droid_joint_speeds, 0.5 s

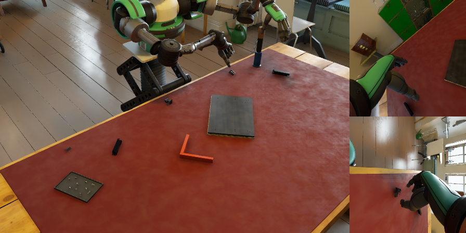R joints 84 -1 -94 98 71 -49 -45, 313 255 830, 42 25 -87, -69 71 -12, 27, tips 15 18 124, 15 76 125, 6 44 74, -10 40 66, -21 39 59. L joints 79 44 -36 102 53 -102 34, 574 232 1076, 0 0 -100, -100 0 0, 96, tips 15 12 123, 21 -106 124, 4 -106 125, -13 -107 122, -28 -104 102. Torso joints 205. Base. Camera 1451 -1124 1720, -62 54 -58, 66 75 0

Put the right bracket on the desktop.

[-0.05, -0.04, 0.01, -0.04, -0.01, -0.04, -0.07, 0.72, 0.000, 0.000, 0.000, 0.000, 0.000, 0.000, 0.000, 0.000, 0.000, 0.000, 0.000, 0.000, 0.000, 0.000, 0.000, 0.00, 0.00, 0.00, 0.00, 0.00, 0.00, 0.00, 0.00, 0.000, 0.000, 0.000, 0.000, 0.000, 0.000, 0.000, 0.000, 0.000, 0.000, 0.000, 0.000, 0.000, 0.000, 0.000, 0.000, 0.000, 0.000, 0.000]
